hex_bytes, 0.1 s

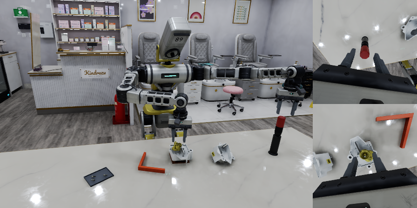R 121 513 894, 0 100 0, -100 0 3, 44. L 669 383 960, 1 100 0, -96 1 30, 55. Base. Camera 645, 1 34 94, 100 -1 0

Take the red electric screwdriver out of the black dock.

8008008008008008009937BB8068697EC811748811800800800
